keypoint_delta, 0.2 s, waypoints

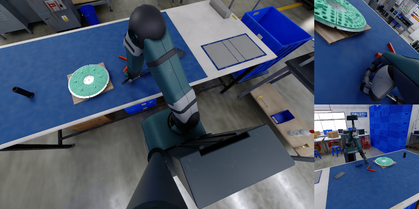R -217 716 470, -4 99 -11, -55 7 83, 0, tips 18 41 106, 20 53 107, 7 45 63. Base. Camera 716, 0 93 36, 100 0 0

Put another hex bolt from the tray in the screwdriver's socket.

R511500487482503524476497531t500506497i501494497m500500500 B500500500
